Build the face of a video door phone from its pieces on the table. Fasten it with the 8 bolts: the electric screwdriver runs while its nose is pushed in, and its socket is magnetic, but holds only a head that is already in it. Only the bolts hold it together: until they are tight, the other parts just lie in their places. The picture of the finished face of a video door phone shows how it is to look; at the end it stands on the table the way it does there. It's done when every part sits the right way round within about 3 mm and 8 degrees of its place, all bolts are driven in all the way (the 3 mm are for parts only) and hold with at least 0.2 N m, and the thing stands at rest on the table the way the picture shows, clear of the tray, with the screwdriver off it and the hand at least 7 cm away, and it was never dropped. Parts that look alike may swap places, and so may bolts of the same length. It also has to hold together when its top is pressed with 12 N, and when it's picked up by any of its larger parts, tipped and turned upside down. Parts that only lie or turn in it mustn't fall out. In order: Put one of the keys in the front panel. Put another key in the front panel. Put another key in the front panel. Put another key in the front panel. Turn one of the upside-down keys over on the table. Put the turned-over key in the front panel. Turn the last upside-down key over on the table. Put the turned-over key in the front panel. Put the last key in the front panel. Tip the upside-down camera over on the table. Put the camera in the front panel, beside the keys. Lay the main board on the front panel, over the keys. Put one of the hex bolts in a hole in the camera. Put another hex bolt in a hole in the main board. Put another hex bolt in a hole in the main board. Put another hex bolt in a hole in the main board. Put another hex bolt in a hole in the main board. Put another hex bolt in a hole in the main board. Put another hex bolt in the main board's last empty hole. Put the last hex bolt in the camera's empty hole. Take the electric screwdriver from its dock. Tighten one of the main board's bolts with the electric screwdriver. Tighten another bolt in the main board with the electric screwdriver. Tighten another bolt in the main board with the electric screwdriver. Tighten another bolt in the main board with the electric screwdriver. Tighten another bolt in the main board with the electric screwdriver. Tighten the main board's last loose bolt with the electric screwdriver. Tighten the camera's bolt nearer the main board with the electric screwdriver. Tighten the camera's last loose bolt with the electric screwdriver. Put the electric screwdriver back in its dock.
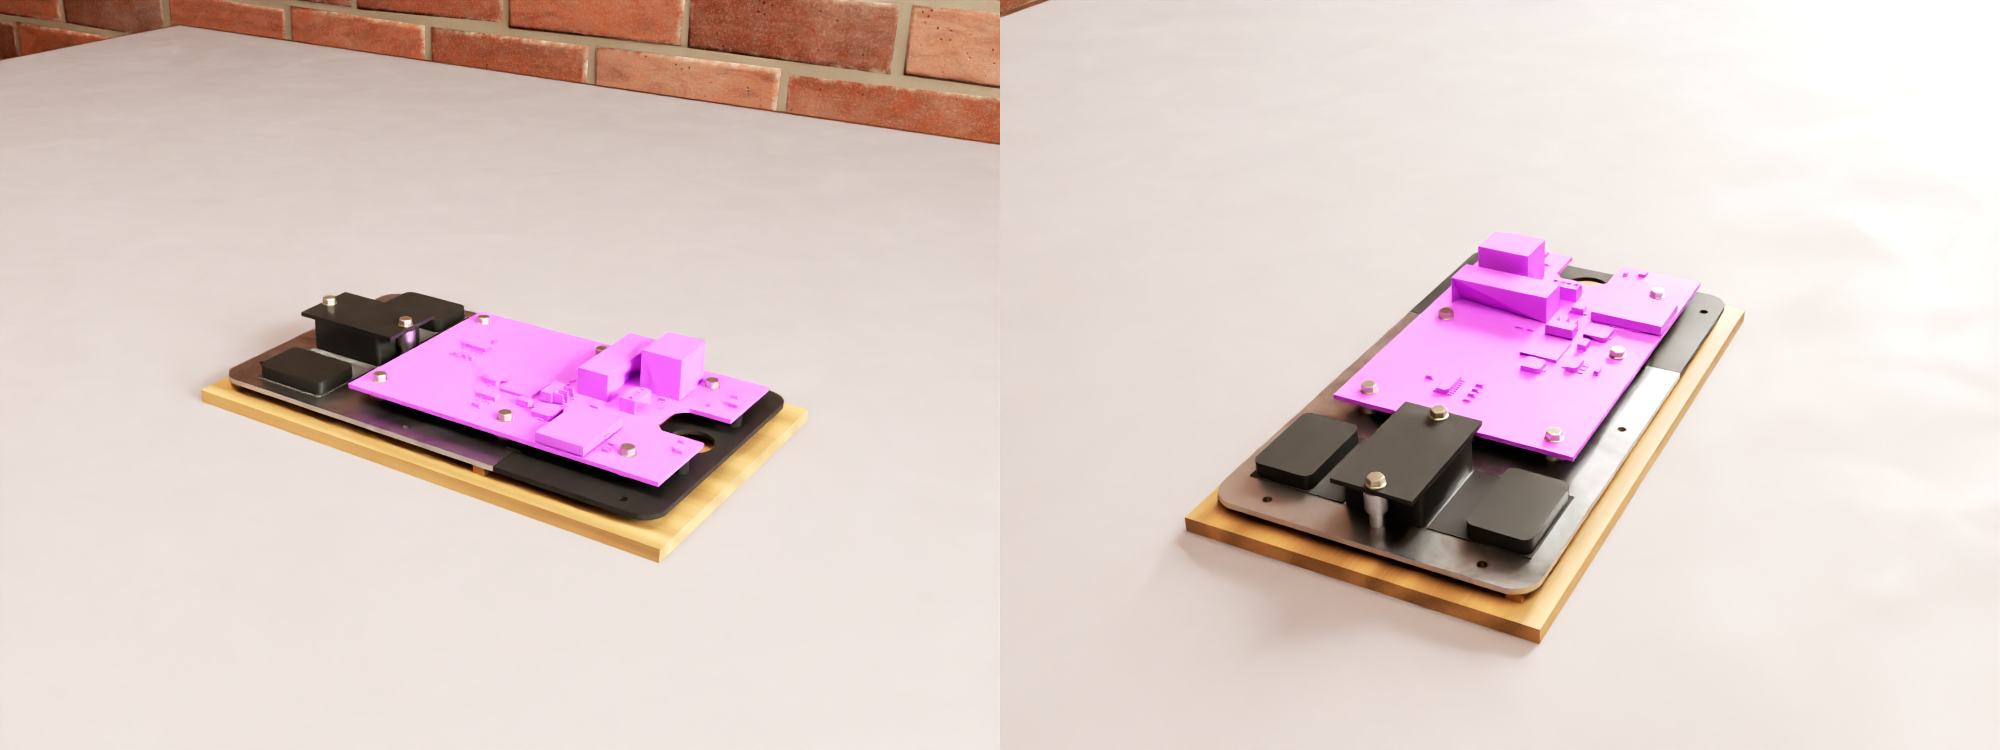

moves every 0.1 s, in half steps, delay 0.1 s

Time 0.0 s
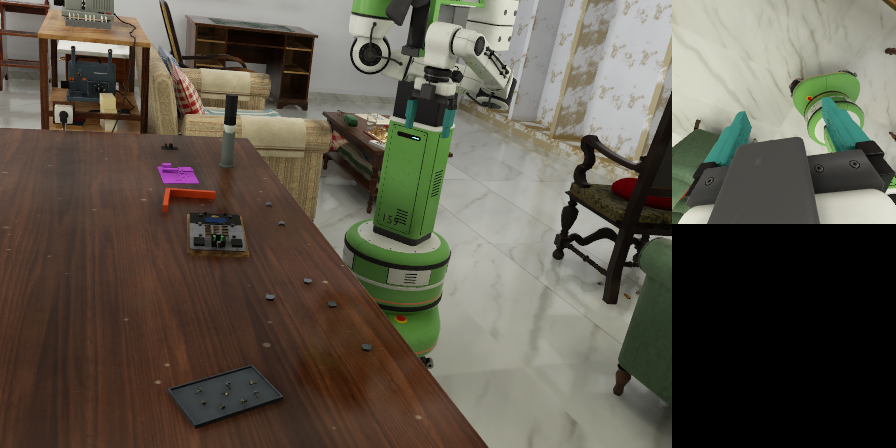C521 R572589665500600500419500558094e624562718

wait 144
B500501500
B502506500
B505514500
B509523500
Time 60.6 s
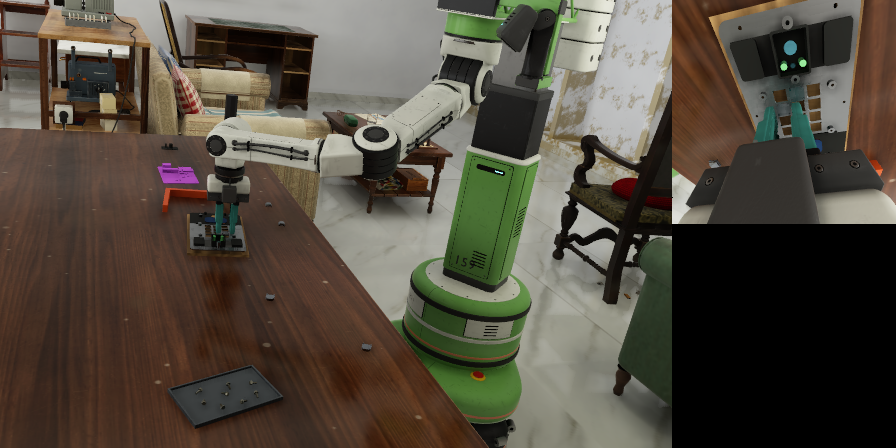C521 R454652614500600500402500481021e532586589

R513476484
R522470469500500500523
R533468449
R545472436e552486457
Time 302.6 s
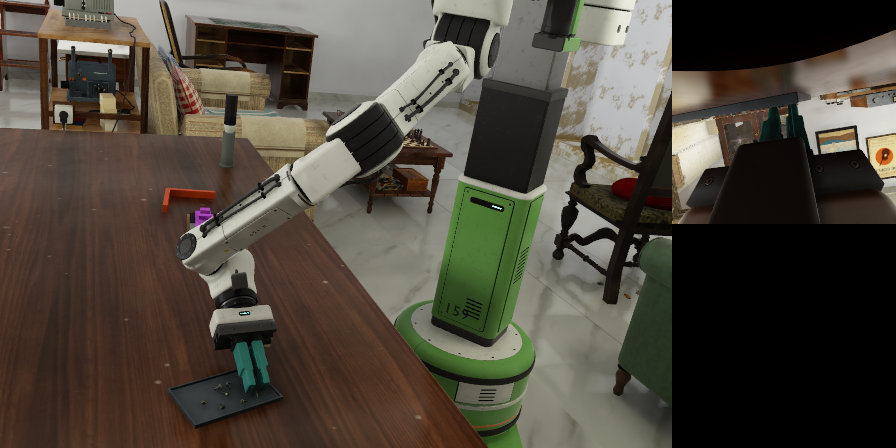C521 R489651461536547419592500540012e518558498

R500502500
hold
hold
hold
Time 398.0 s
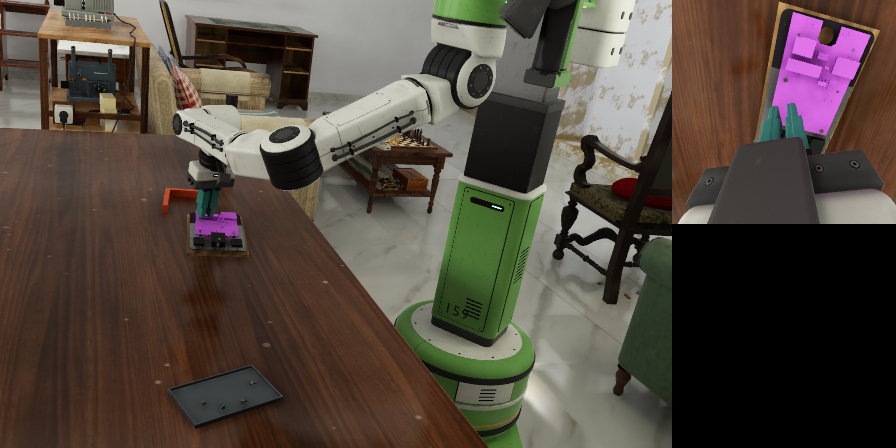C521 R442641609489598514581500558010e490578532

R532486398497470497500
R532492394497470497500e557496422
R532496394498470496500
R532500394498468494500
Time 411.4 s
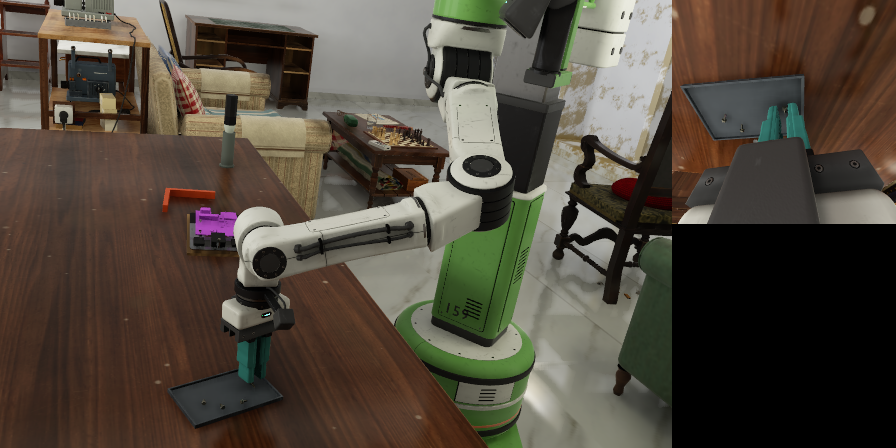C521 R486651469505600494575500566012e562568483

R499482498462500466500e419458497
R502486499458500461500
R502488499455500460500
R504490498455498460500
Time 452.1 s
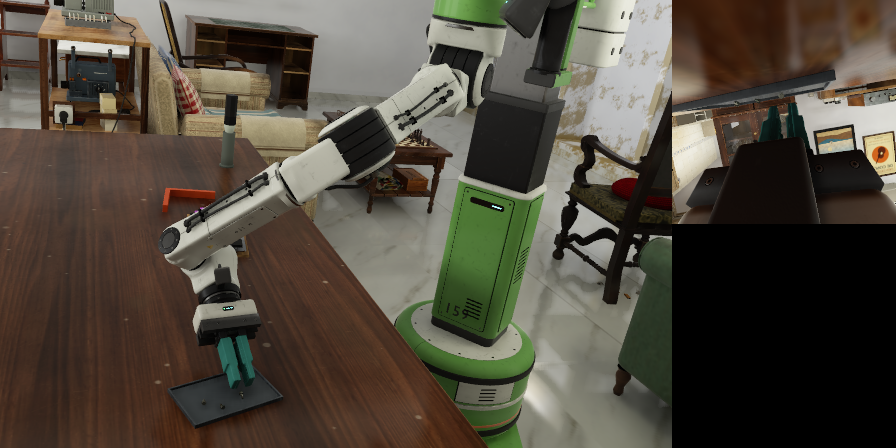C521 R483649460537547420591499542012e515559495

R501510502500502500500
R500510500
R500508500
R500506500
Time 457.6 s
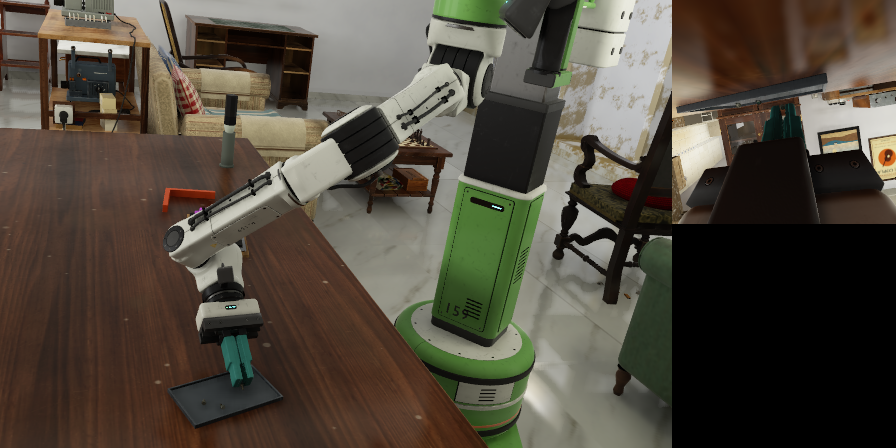C521 R483648462536549421591499541006e516558494

R491458567523474514500
R488462585527466519500
R485472599531458522500
R484484608531454524500e513508495
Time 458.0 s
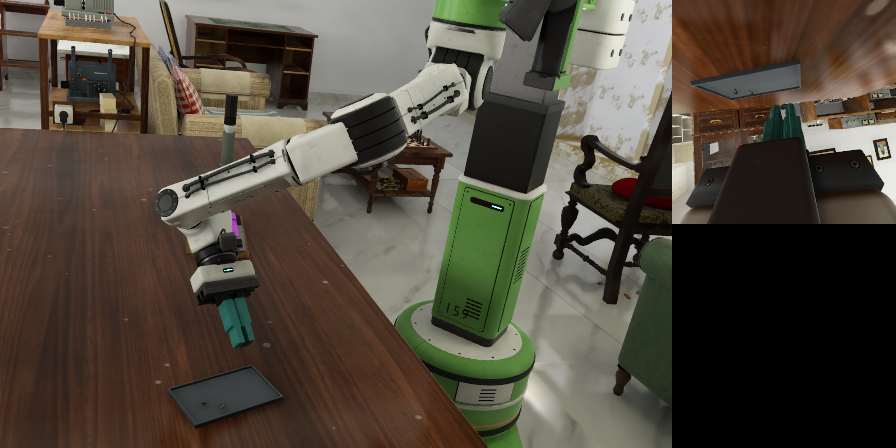C521 R481640477544566439581501559006e518552491

R486492612530454526500
R483498615527454528500
R481500616523452529500
R481500616519452529500e518536501
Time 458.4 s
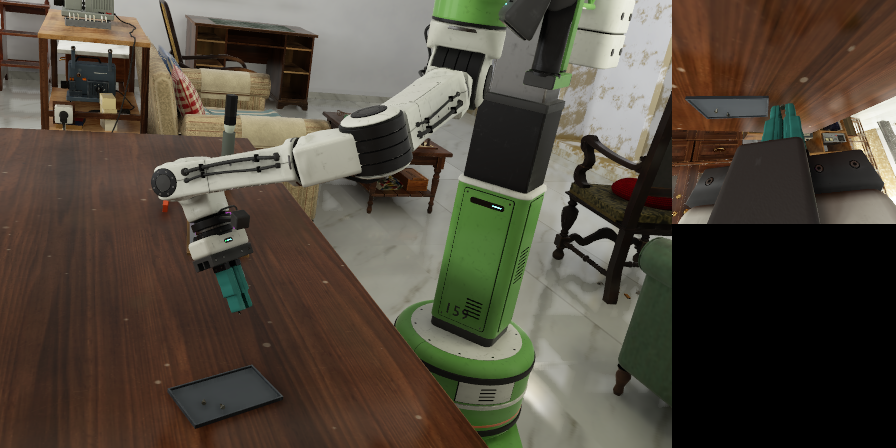C521 R477638501544585470557500582006e522556490

R483500615514452529500
R482502613511454528500
R483502611509454527500
R483500611506454526500e501538513
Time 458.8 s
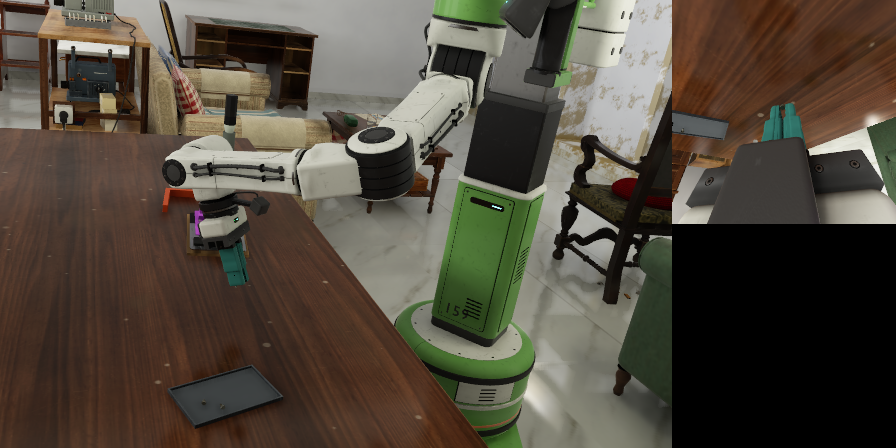C521 R473639525531595491525501597006e525564491

R483500611505456524500
R483500611502456521500
R482498607499456520500
R483500606499456518500e469530535
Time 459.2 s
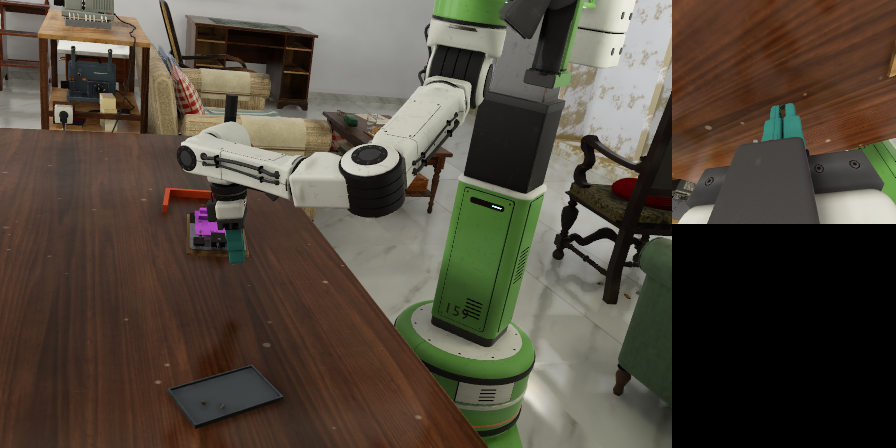C521 R469639549516599501492501600006e523572495

R483500606497456519500
R485500606496456517500
R486500603495456515500
R484500604495458513500
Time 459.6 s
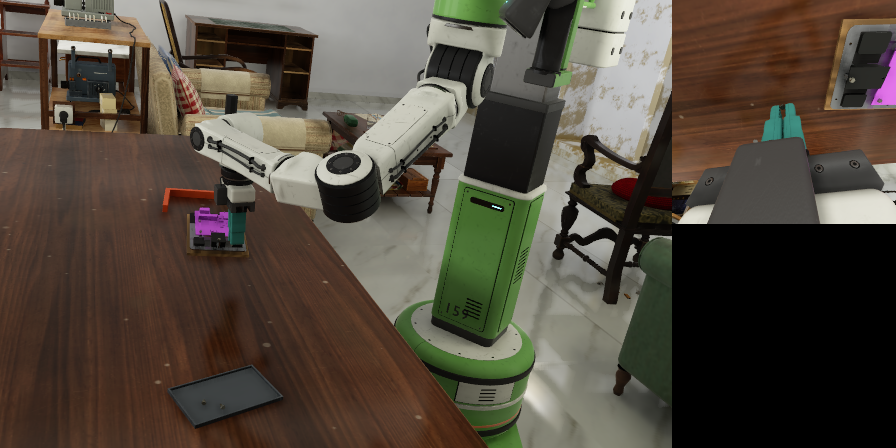C521 R465639571503600501461500592006e515579504

R483500605494458511500e437520574
R484498604494458511500
R486500603493458509500
R484500604492458508500
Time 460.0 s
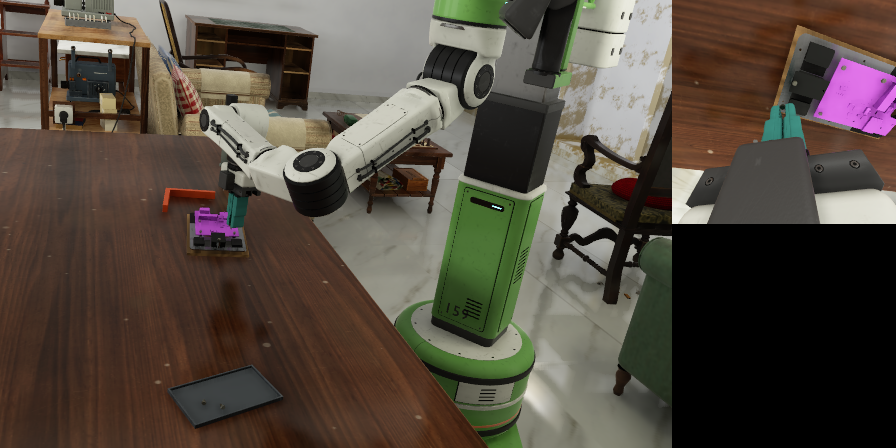C521 R462639593496600496435500576006e502584520

R484500604492458508500e445506603
R486502603492458508500e442482602
R484504602492458508500e446476605
R484508602493458505500
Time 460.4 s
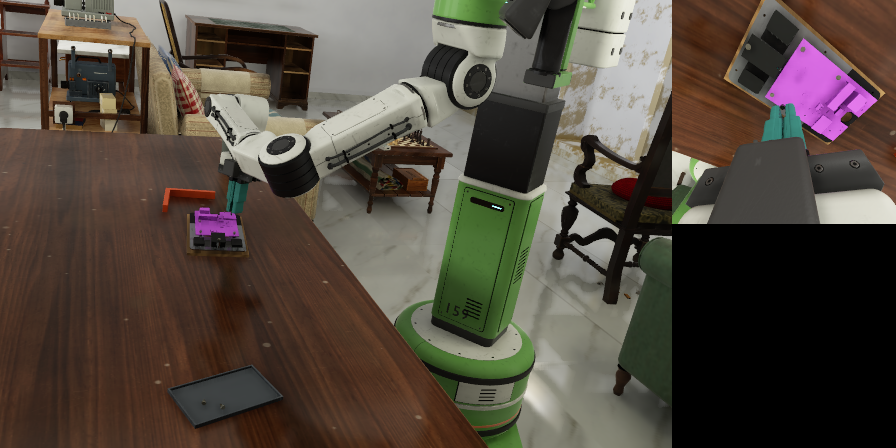C521 R458639615493599488415501552006e490585542

R487514594495460504500
R489516583495466504500
R491516567495474504500e492494579
R495514545496482502500
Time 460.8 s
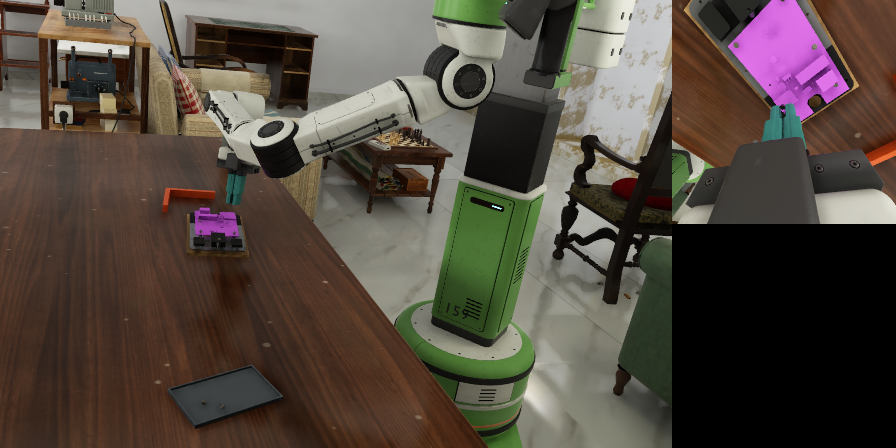C521 R455642635495598481404500527006e483583565

R495510526498490501500
R498504512
R499500503501498502500
hold
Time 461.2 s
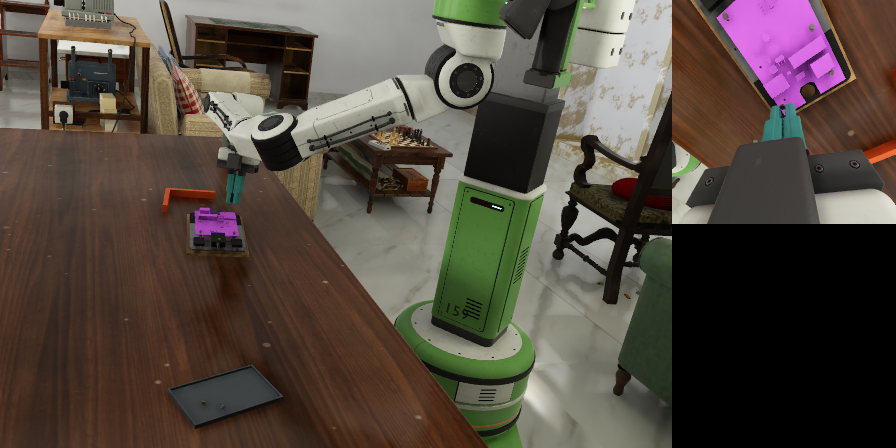C521 R455644640496598479402500520006e483583573

hold
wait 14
R500504500
R500508500
R500514500
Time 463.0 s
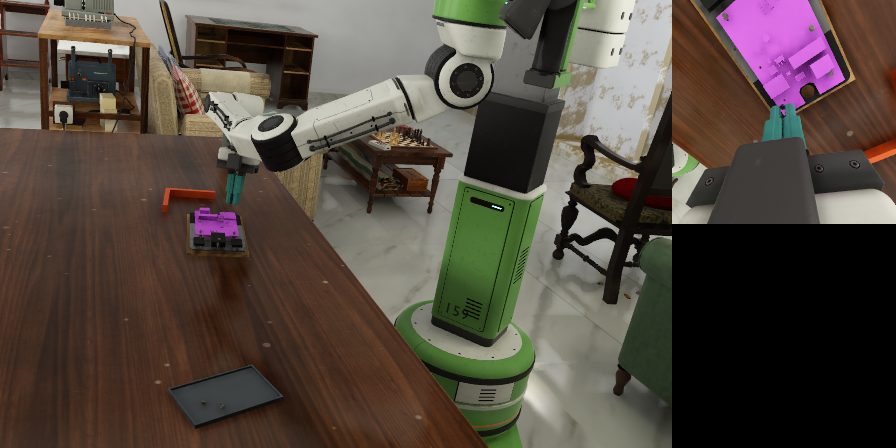C521 R454644640495598480402500520006e483583573

R501518502
R501520502
R500516500
R500512500
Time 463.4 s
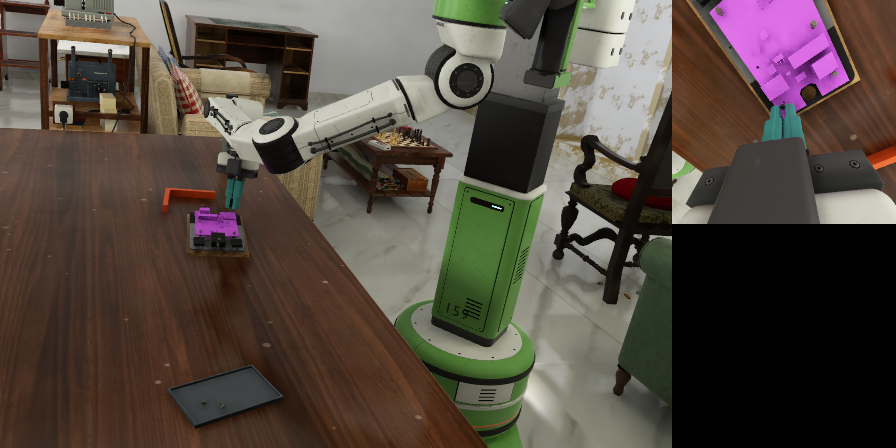C521 R454648640495598479402500520006e484584574

R500508500
R500506500
R499504498
R499504498
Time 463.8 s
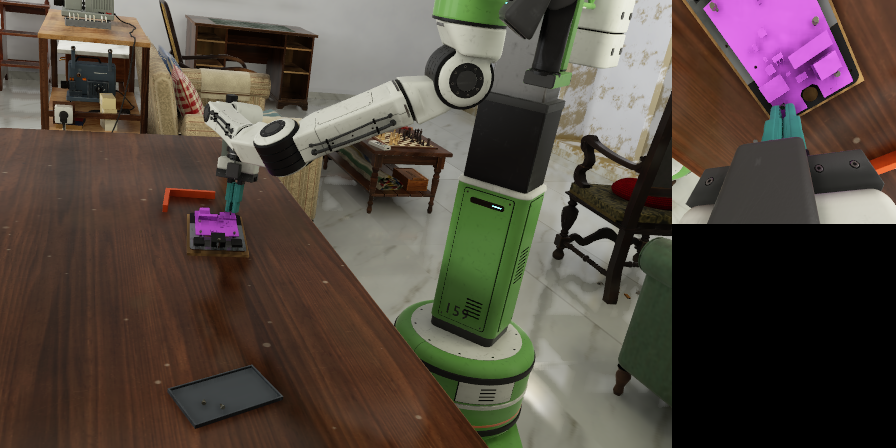C521 R454650640495598480402500520006e484585574

hold
R500504500
hold
hold
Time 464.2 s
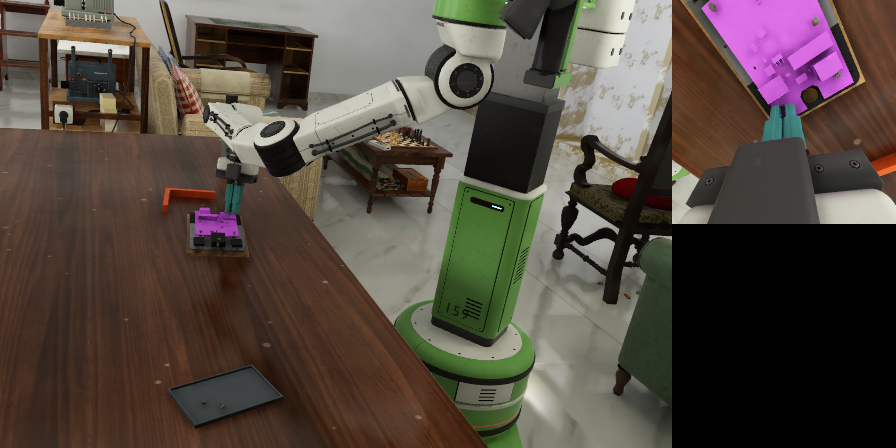C521 R454650640495598480402500520006e484585574

hold
hold
hold
hold
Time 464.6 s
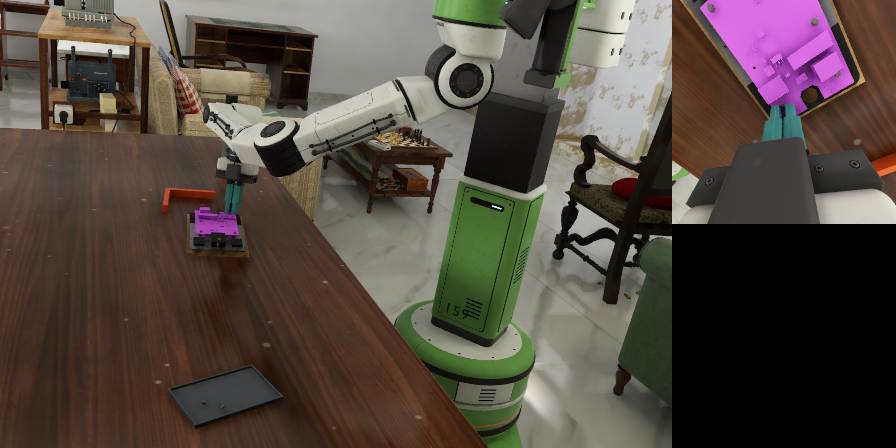C521 R454650640495598480402500520006e484585574

hold
hold
R500500500
hold
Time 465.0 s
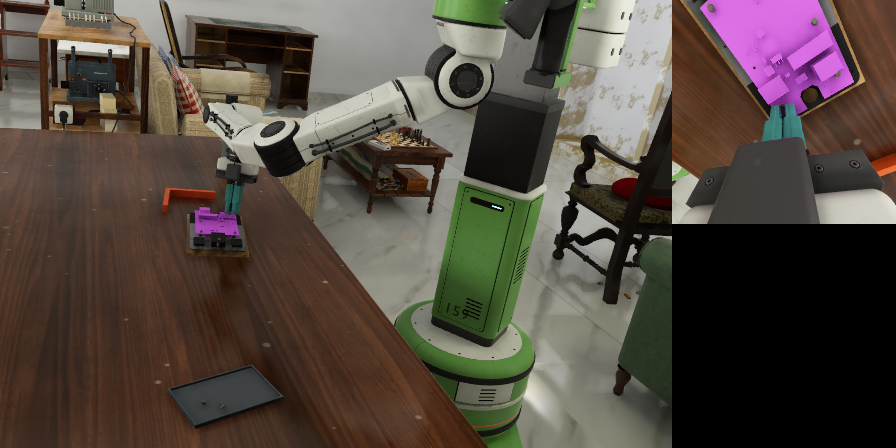C521 R454650640495598480402500520006e484585574

hold
hold
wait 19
R500498500
hold
